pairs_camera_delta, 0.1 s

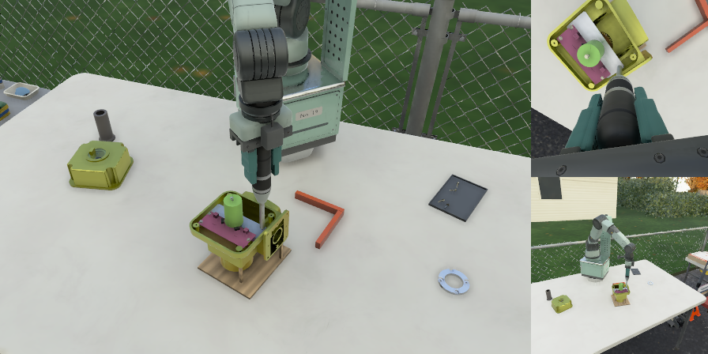R -7 -12 834, 1 76 64, 86 -33 39, 36. Camera 810, 0 -76 -65

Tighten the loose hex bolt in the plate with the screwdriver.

position x=+0 y=+2 z=+2 rotation rx=+0.0 ry=+0.1 rz=+0.0 grip=-36
